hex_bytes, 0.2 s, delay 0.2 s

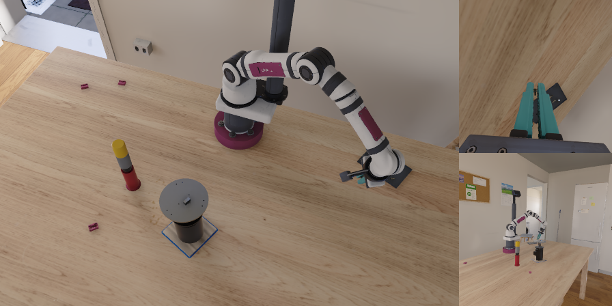R 378 1016 627, 5 92 39, -13 -38 92, 6. Camera 1118, 0 82 58, 100 1 0

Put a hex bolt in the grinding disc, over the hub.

9647326F075F770A94FFF
